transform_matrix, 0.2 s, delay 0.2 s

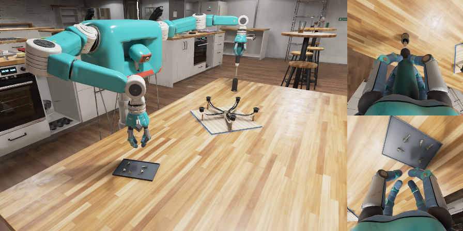R 432 -377 86, 0 0 -100, -100 0 0, 22, tips 0 -18 123, 17 0 123, 0 18 123, -18 0 123. L 419 694 272, 0 0 -100, 95 -30 0, 25, tips 0 17 123, 16 0 122, 0 -22 122, -23 0 123. Base. Camera 930 -890 512, -51 76 -41, 83 56 0
right matrix: 0.004 -1.000 -0.002 0.432 -1.000 -0.004 -0.004 -0.377 0.004 0.002 -1.000 0.086; gripper: 0.022; thumb: 0.000 -0.018 0.123; index: 0.017 0.000 0.123; middle: 0.000 0.018 0.123; ring: -0.018 0.000 0.123
left matrix: 0.300 0.954 0.000 0.419 0.954 -0.300 0.000 0.694 0.000 0.000 -1.000 0.272; gripper: 0.025; thumb: 0.000 0.017 0.123; index: 0.016 0.000 0.122; middle: 0.000 -0.022 0.122; ring: -0.023 0.000 0.123
base: 0.000 0.000 0.000

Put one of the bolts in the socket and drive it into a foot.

right matrix: 0.570 -0.821 0.004 0.447 -0.821 -0.570 0.001 -0.395 0.001 -0.003 -1.000 0.064; thumb: 0.000 -0.017 0.123; ring: -0.017 0.000 0.123
left matrix: 0.300 0.954 0.000 0.419 0.954 -0.300 0.000 0.694 0.000 0.000 -1.000 0.273; gripper: 0.011; thumb: -0.001 -0.003 0.111; index: -0.012 0.000 0.102; middle: -0.004 0.009 0.103; ring: 0.010 0.000 0.101
